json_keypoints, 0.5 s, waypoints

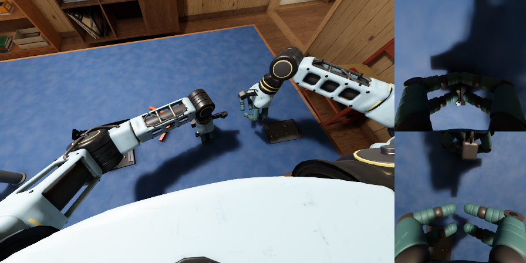R 384 -272 864, -2 21 -98, 100 9 0, 10, tips 19 -13 109, 19 13 109, -19 13 109, -19 -13 109. L 387 -116 762, 1 -12 -99, -100 -2 -1, 0, tips 19 5 107, 19 -6 108, -19 -11 109, -19 13 109. Base. Camera 114 -16 1361, 43 -10 -90, -22 -97 0
{"right": {"points": [386.8, -297.1, 981.6, 369.4, -273.4, 864.3, 399.1, -270.6, 864.2], "thumb": [18.6, -13.1, 109.2], "index": [18.6, 13.0, 109.2], "middle": [-18.6, 12.9, 109.0], "ring": [-18.6, -13.3, 109.2]}, "left": {"points": [385.9, -101.2, 880.7, 376.9, -115.8, 761.5, 396.9, -115.4, 761.6], "thumb": [18.6, 5.1, 107.5], "index": [18.6, -5.5, 107.6], "middle": [-18.6, -10.9, 109.2], "ring": [-18.6, 12.5, 109.0]}, "base": [0.0, 0.0, 0.000]}

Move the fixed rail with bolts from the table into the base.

{"right": {"points": [386.7, -297.1, 981.7, 369.0, -273.4, 864.4, 399.2, -270.6, 864.4], "thumb": [18.6, -12.7, 108.9], "index": [18.6, 12.0, 109.1], "middle": [-18.6, 13.3, 109.2], "ring": [-18.6, -13.6, 109.4]}, "left": {"points": [388.7, -89.4, 915.3, 379.4, -103.7, 796.1, 399.4, -103.1, 796.1], "thumb": [18.5, 0.3, 103.6], "index": [18.6, 2.8, 101.2], "middle": [-18.6, 0.5, 100.7], "ring": [-18.6, 0.6, 100.6]}, "base": [0.4, -0.1, 0.000]}
